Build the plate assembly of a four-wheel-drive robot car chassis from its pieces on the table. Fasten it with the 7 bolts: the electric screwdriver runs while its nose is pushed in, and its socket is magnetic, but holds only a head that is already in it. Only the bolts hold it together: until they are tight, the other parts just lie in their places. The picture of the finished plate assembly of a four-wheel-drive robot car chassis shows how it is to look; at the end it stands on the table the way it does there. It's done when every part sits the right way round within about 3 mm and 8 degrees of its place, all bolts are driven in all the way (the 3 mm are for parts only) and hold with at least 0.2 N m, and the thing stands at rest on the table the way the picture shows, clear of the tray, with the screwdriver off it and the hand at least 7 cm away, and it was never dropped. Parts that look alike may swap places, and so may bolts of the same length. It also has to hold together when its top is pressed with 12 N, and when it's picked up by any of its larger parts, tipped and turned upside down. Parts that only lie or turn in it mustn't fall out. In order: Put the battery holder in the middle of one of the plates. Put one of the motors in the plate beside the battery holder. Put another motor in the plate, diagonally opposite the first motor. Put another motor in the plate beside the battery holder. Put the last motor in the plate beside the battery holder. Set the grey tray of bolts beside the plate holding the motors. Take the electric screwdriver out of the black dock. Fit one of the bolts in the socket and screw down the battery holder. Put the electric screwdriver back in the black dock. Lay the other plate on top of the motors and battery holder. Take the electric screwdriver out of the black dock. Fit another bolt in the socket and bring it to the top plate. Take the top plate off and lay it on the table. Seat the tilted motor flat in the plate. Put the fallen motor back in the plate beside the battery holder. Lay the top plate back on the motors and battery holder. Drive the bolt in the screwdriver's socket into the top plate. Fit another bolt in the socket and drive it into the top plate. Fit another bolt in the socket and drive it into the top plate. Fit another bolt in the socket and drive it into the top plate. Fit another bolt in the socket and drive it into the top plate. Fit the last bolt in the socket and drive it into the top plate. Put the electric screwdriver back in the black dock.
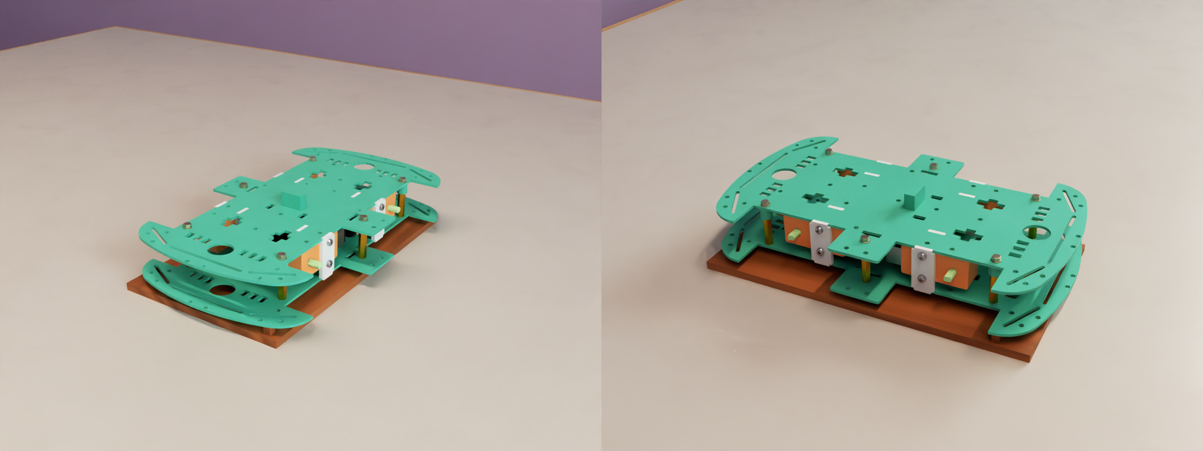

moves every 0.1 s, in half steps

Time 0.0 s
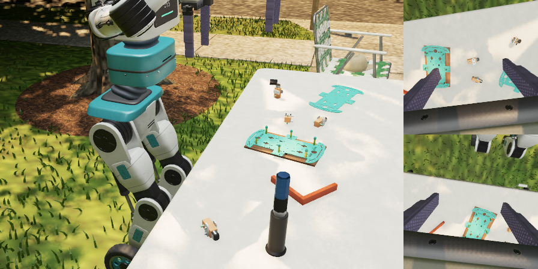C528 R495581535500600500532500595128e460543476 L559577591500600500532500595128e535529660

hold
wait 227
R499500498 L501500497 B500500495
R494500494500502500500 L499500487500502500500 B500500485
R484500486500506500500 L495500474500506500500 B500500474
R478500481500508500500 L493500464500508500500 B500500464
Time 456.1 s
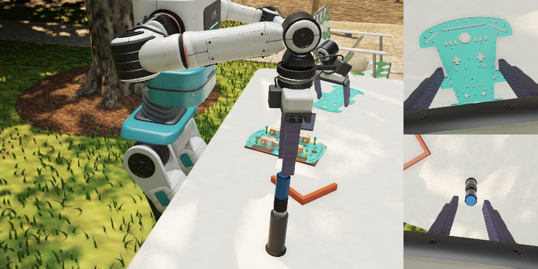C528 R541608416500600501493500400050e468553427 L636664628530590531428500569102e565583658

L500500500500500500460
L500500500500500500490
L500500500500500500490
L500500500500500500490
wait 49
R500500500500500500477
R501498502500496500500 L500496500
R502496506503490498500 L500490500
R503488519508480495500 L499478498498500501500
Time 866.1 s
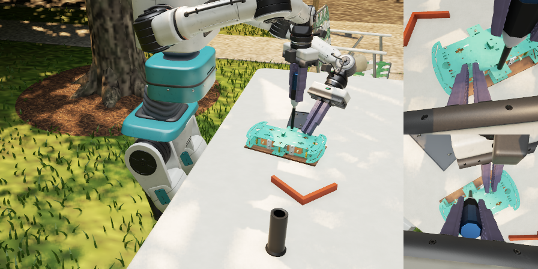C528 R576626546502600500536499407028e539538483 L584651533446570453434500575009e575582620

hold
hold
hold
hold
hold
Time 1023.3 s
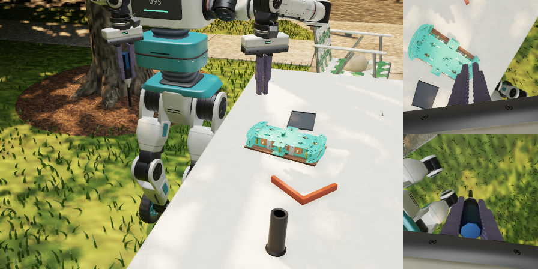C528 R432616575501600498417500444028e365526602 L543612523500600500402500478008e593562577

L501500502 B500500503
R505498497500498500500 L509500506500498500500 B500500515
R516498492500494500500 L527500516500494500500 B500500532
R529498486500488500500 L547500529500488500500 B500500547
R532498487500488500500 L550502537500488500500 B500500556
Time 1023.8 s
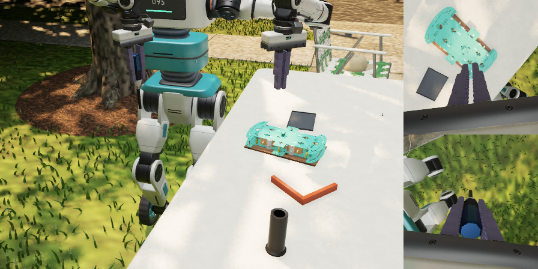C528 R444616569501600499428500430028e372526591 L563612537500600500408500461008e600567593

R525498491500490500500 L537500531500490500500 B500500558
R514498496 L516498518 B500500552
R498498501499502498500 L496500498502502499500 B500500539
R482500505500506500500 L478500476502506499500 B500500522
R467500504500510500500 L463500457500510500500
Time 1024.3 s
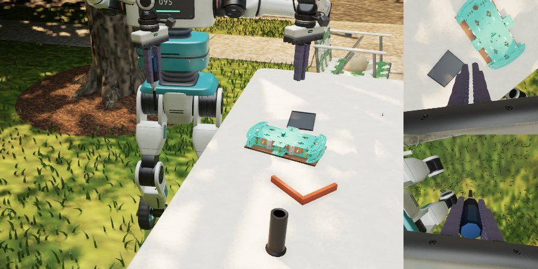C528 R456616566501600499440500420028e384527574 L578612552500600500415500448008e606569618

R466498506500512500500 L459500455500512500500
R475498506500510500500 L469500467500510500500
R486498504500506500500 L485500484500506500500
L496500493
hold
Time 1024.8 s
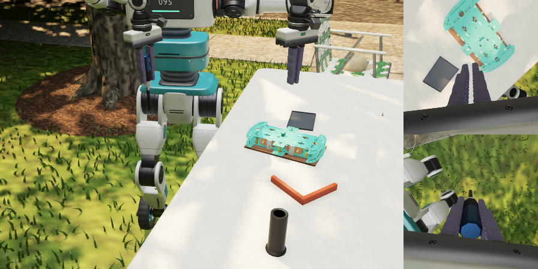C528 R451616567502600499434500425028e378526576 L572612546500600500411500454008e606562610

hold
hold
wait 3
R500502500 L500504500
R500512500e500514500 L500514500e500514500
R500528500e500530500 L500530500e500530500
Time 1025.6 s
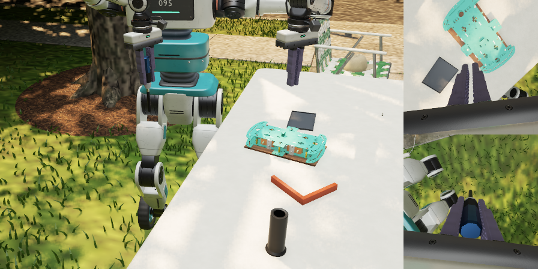C528 R451619567502600499434500425028e379528576 L572614546500600500411500454008e606563610

R500540500e498544501 L500542500e500544500
R500548500e499552503 L500550500e500552500
R500556500e499558503 L500556500e500560500
R500560500e500562504 L500560500e500562500
R500560500e500562507 L500560500e500562500
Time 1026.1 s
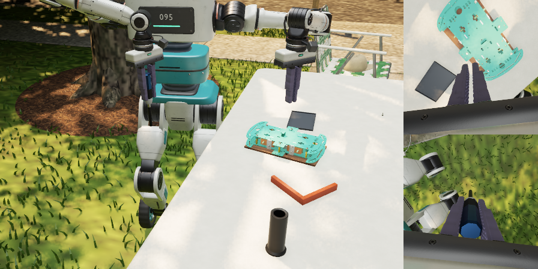C528 R451634567502600499434500425028e378542575 L572630546500600500411500454008e606578610

R500554500e502558511 L500556500e500556500
R501544502e501550513 L500546500e502548499
R501532502e503540515 L501534502
R500518500e503526515 L500520500
L500506500e502500499
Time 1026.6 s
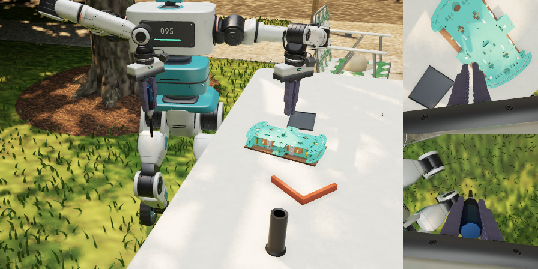C528 R451644567502600499434500425028e379554576 L571640546500600500411500454008e606591610

Re502502506
Le501492502
Re499504503
Le500494500
hold
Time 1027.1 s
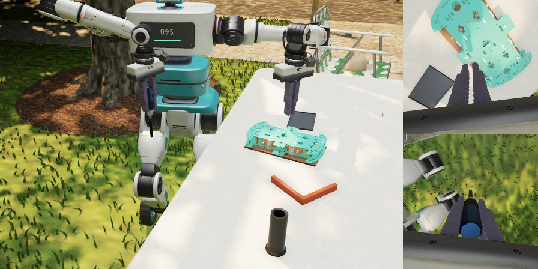C528 R451643567502600499434500425028e379553576 L572639546500600500411500454008e606590610

hold
hold
hold
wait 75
L507498503
L517496508500502500500
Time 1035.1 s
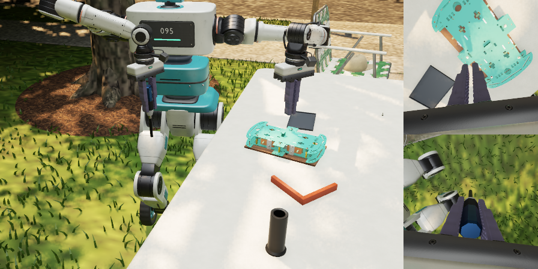C528 R451644567502600499434500425028e379553576 L573639546500600500411500454008e606590610

L534494516500504500500
L552492526500506500500e501528535
L567492533500506500500
L575492540502506499500e501520549
L580494539502506499500e500508552
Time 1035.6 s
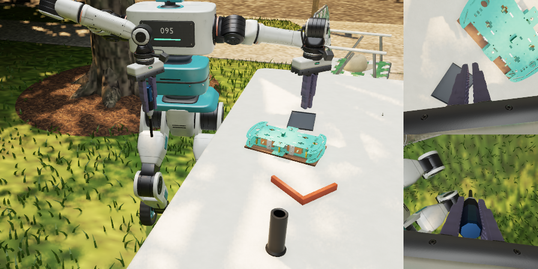C528 R451644567502600499434500425028e379553576 L590637555499600500409500459008e606598621

L581498538e499500550
L580502536500504500500e499494550
L578504540500506500500e498488549
L578502540501504497500e497482547
L579500542501504497500e495472544
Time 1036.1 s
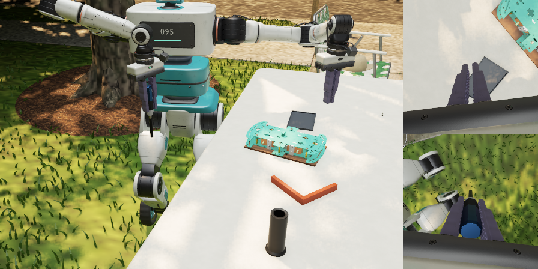C528 R451644567502600499434500425028e379553576 L612637566499600500407499463008e605596635

L578504540e495466541
L576508537499504498500e495460537
L576508537501506497500e494462528
Re502496499 L576508537
L578514540500504500500e497486514
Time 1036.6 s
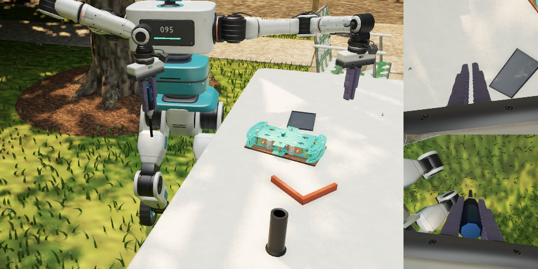C528 R451644567502600499434500425028e379552575 L631639575500600500406500466008e604588643

L580514539500504500500
L580514539499504498500
L578518540501504497500
L577520538501504497500e504504488
L575522535499506498500
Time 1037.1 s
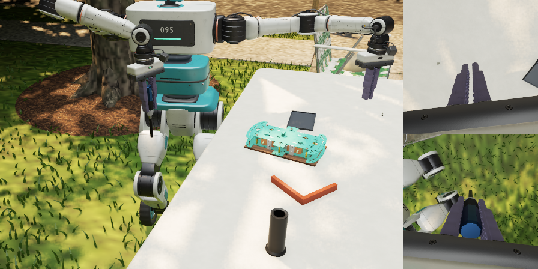C528 R451644567502600499434500425028e379552575 L653643587499600500405499470008e604585642

L573528536499506498500
L570532536501506497500
L564532533502506499500
L553530528
L538526518501504497500
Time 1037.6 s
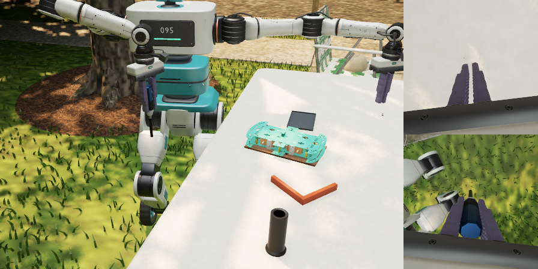C528 R451644567502600499434500425028e379553576 L672652597499600500403499475008e606586632

L523518509
L512510504
hold
hold
hold
hold
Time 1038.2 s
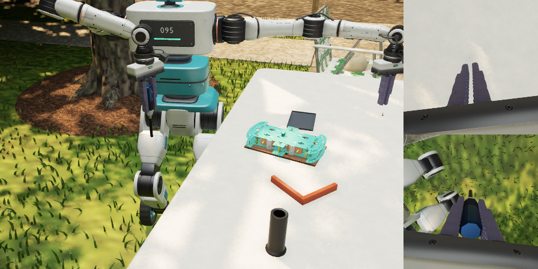C528 R451644567502600499434500425028e379553576 L674654598500600500403500476008e607586629

hold
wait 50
L501504497500500500504
L503510491
L505516482
L505522475
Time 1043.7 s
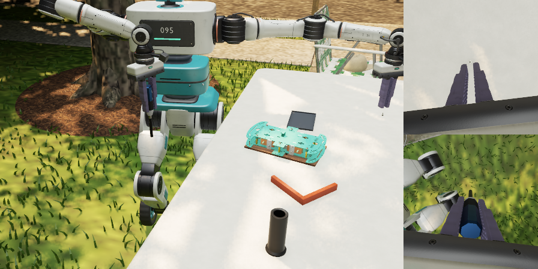C528 R451644567502600499434500425028e379553576 L675657595500600500403500476012e607587626

L506526480
L504526488
L502522496
L503516501
L501512502
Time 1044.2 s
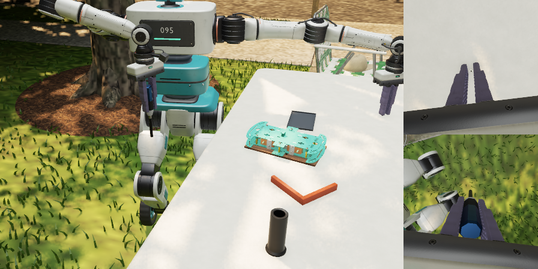C528 R451644567502600499434500425028e379553576 L676663593500600500403500476012e607588621

L500508500
L500504500
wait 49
L500500500500500500497
hold
L500500500500500500508
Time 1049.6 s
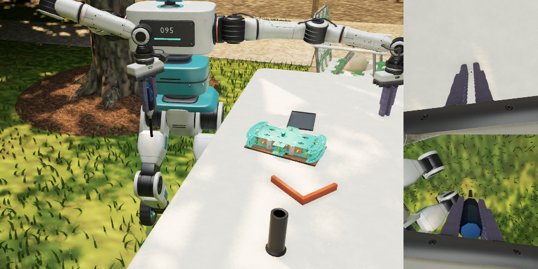C528 R451644567502600499434500425028e379553576 L676664593500600500403500476008e607588621

L500500500500500500497
hold
L500500500500500500497
hold
hold
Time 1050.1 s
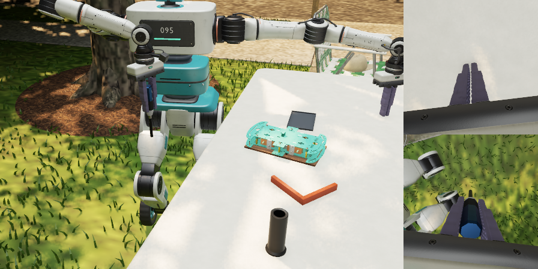C528 R451644567502600499434500425028e379553576 L676664593500600500403500476002e607588621

L500500500500500500497
hold
L500500500500500500497
hold
hold
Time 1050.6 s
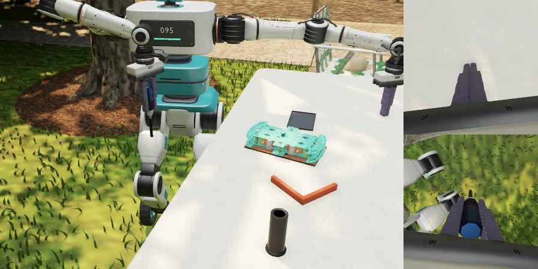C528 R451644567502600499434500425028e379553576 L676664593500600500403500476001e607588621

hold
hold
L500500500500500500508
hold
L500500500500500500508
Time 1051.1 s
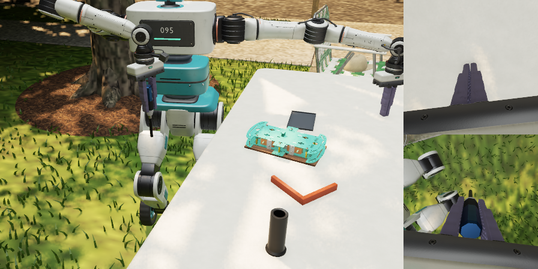C528 R451644567502600499434500425028e379553576 L676664593500600500403500476002e607588621

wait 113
L500498500500500500490
L500496500
L498490501
L498482501
L497476499498502501500
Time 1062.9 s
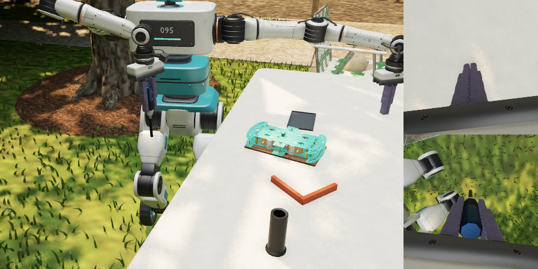C528 R451644567502600499434500425028e379553576 L676661593500600500403500476002e607587622

L487474499497510507500
L475472497495518510500
L458474494491524515500
L444476494486530519500
L430478495482536521500
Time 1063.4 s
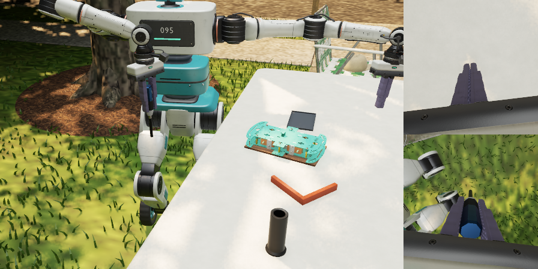C528 R451644567502600499434500425028e379553576 L667654592489599494401489495002e607586628

L420478494482538524500
L414480491479536523500e491516549
L410484489478536521500
L408488490477534520500
L407490493477532520500e486512549
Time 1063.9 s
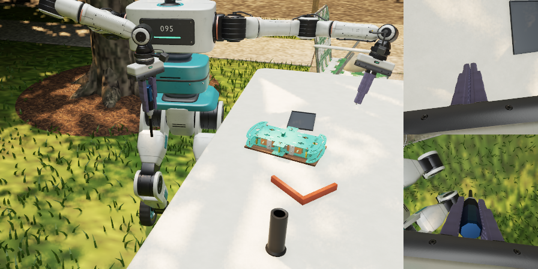C528 R451644567502600499434500425028e379552575 L643649590467593482409474533002e604590643

L407494493474532519500
L409496492473532517500
L408500490473530517500e481518541
L408502490470530517500e481508541
L408502490468530516500
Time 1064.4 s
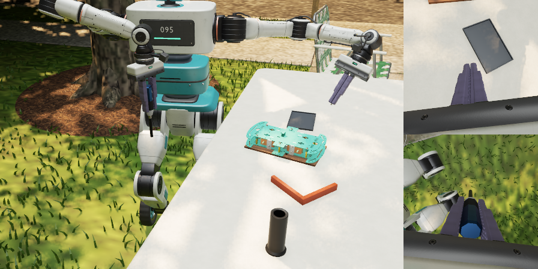C528 R451644567502600499434500425028e379552575 L618648587448581473428475565002e599593656

L412504492468528516500
L421508491465528516500
L431510492462526515500e482532521
L442510495465522513500e486516516
L455506496472518508500e492506510
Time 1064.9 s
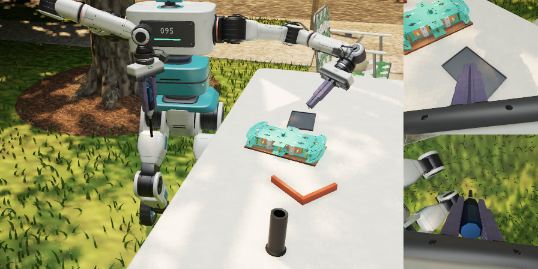C528 R451644567502600499434500425028e379553576 L597650586431563465449493586002e593601663

L471506495480512506500e498500504
L484504498489508505500
L494500499
hold
hold
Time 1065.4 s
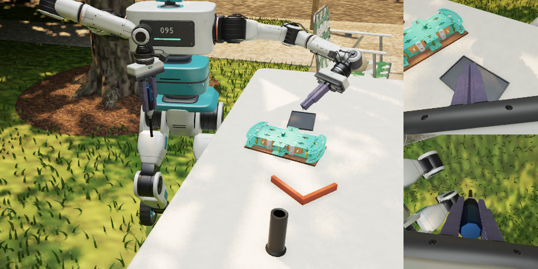C528 R451644567502600499434500425028e379553576 L593651585426557463456500590002e593601664

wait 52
L500502500
L500508500
L499516498
L501526497
L501532497
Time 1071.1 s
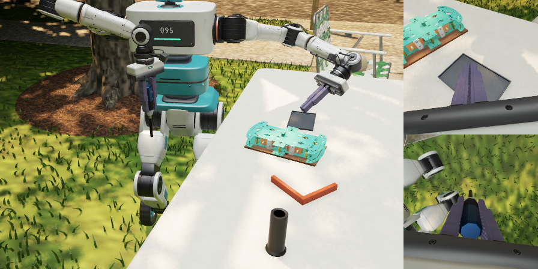C528 R451644567502600499434500425028e379553576 L593653585426557464456500590002e593602663

L502530499499498498500
L502524499
L501516497
L501510497
L500508500
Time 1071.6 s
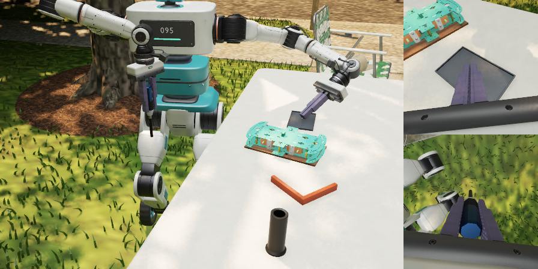C528 R451644567502600499434500425028e379553576 L593660584427557463455501589002e593604662

L501506502
hold
L500500500500500500515
L500500500500500500508
L500500500
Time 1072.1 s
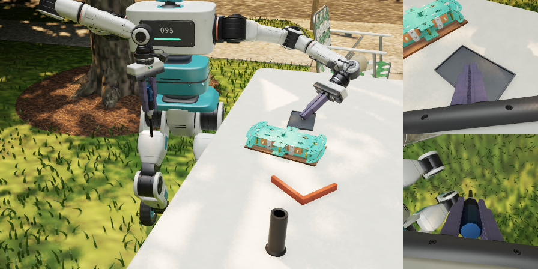C528 R451644567502600499434500425028e379553576 L593661584427557463455501589012e593604662

hold
hold
hold
hold
hold
hold
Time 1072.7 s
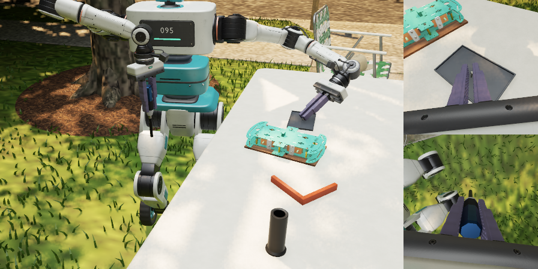C528 R451644567502600499434500425028e379553576 L593661584427557463455501589009e593604662

hold
hold
hold
hold
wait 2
L501496502
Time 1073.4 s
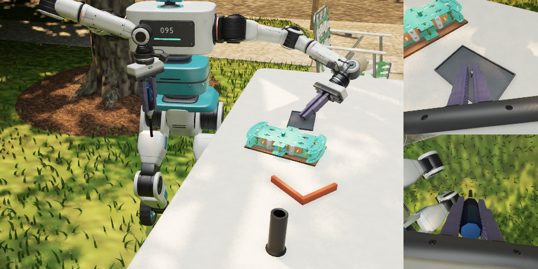C528 R451644567502600499434500425028e379553576 L593661584427557463455501589009e593604662

L504492502
L508484505
L512476507
L518468510
L519466511500502500500
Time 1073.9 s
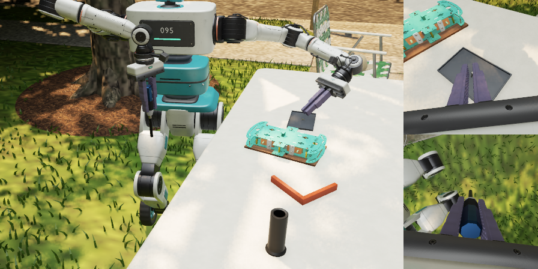C528 R451644567502600499434500425028e379553576 L595657585427557463455501589009e594602662

L517474508
L511484502
L506492501
hold
hold
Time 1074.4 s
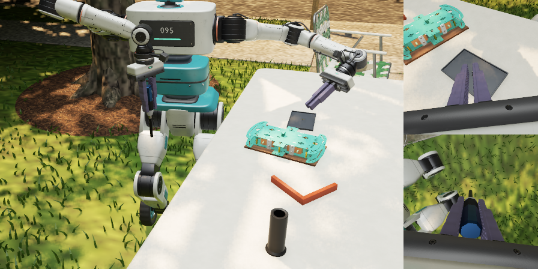C528 R451644567502600499434500425028e379553576 L599651587427557463456501590009e595600662

hold
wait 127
R500494500 L500494500
R500482500e500482500 L500482500e498484501
R500466500e502466499 L498468501e498468501
R500454500e502454499 L498458501e500454500
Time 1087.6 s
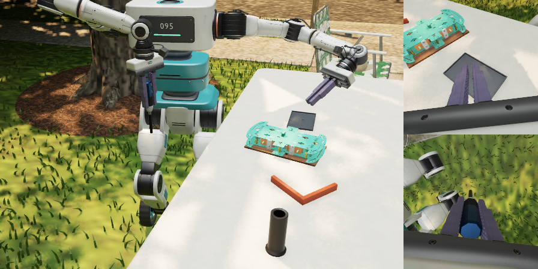C528 R451638567502600499434500425028e379549576 L599646587427557463456501590009e595596662

R500446500e500446500 L500450500e500446500
R500440500e500440500 L500440500e499440498
R500438500e500436496 L500438500e499438498
R500440500e500436493 L500440500e498440497
R500444500e499440491 L500446500e498446497
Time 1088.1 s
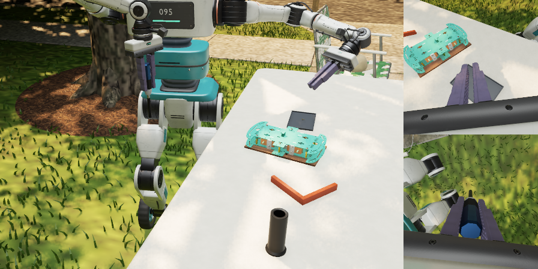C528 R451624567502600499434500425028e379533577 L599631587427557463455501590009e595580662

R500454500e499450487 L500456500e497456495
R500466500e497462485 L500468500e497468495
R498482501e499476487 L500484500
Le496494498
R500500500
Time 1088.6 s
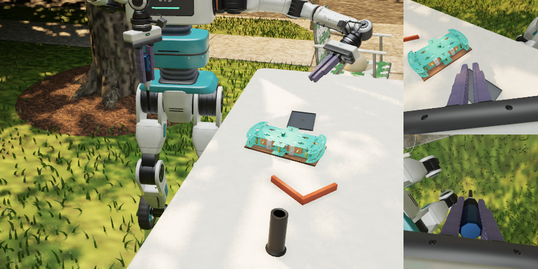C528 R451616567502600499434500425028e379525576 L599624587427557463456501590009e595572662

hold
hold
hold
hold
hold
R498498501 L499500498 B502500496
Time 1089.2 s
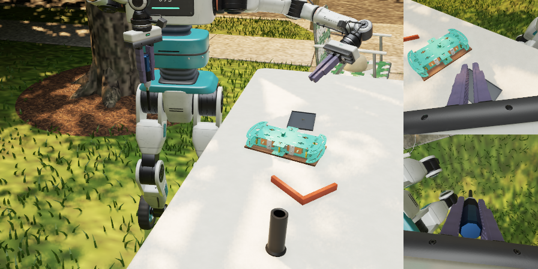C528 R451616567502600499434500425028e379525576 L599624587427557463456501590009e595573662

R494498502500502500500 L495500489500502500500 B506500485
R483498504500506500500 L487500473500506500500 B511500472
R475500506500510500500 L480498458500510500500 B516499460
R474500507500510500500 L475498454502510499500 B520499449
R475498509500510500500 L473500458502510499500 B524499440
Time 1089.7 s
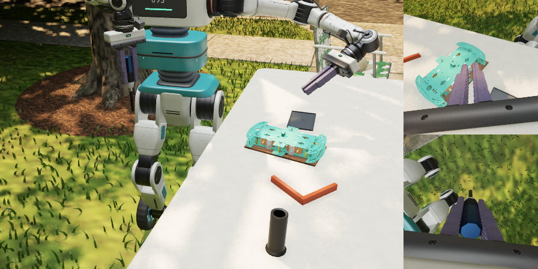C528 R433616565501600498420500440028e366525584 L582624552421557480476500597009e597573634

R479498509500508500500 L476500466500508500500 B527499433
R484498508503508501500 L480500472500506500500 B528498429
R488498508503506501500 L483500480500506500500 B529498427
R493498507 L489498490 B529498427
B527498430
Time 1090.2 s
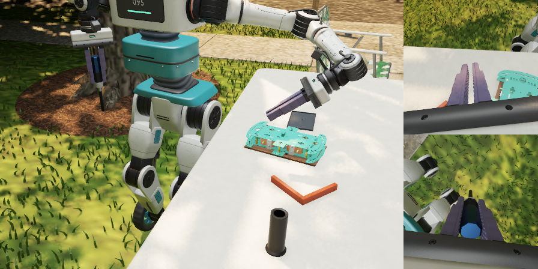C528 R406616566501600499405500470028e347525603 L543624505418557507509500600009e586572577

R502498499 L503500505 B525498436
R507498496498498501500 L512500511500496500500 B522499444
R511498491498494501500 L523500514500494500500 B518499453
R513498487500492500500 L532500517498492501500 B514499464
R515498483500492500500 L538498523498490501500e505508537 B509500476
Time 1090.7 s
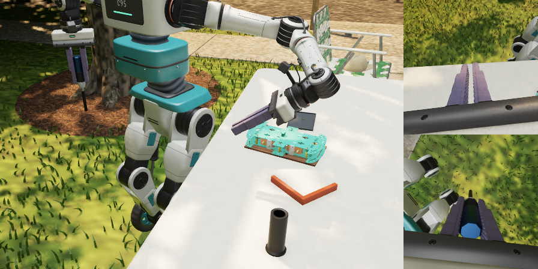C528 R393616567501600498401500483028e340525615 L520624488420557518522501597009e568572549

R516498478500490500500 L542500525500490500500 B504500489
R518496476500488500500 L547502525500490500500 B501500500
R518498479498490501500 L544500524500490500500 B501500508
R515500483498492501500 L535498521500492500500 B502500513
R510498486499494498500 L526500514500494500500 B504500517
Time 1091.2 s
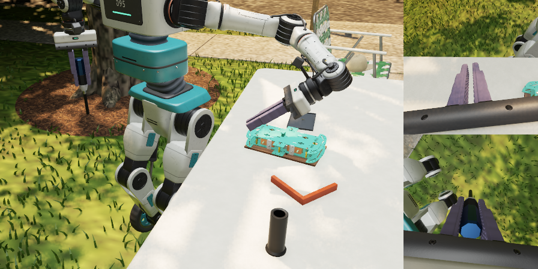C528 R397616560500600498403500474028e342525607 L531624494419557510513501599009e569572558

R508498490499496498500 L520500513500494500500 B505500522
R509498492500496500500 L518500512 B505500527
R511498491500496500500 L518500512500496500500 B506500532
R511498491500496500500 L519500514500496500500 B507501537
R509500492500494500500 L517500515500496500500e498506516 B508501542
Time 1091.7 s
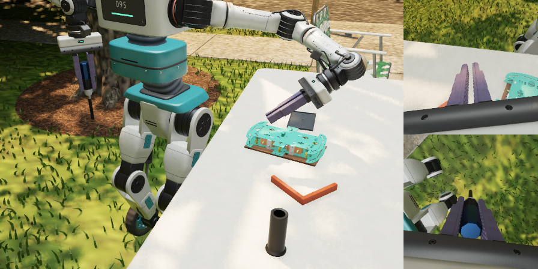C528 R404616549501600498409500459028e343526589 L546624505418557497497501600009e572572573

R509498492 L516500514500496500500 B508500547
R508498495500496500500 L514500515500496500500 B509500551
R507498496500496500500 L513500516500496500500 B510500555
R508498495500496500500 L511502514500496500500 B511501559
R508498495500496500500 L511500514500496500500 B512501563
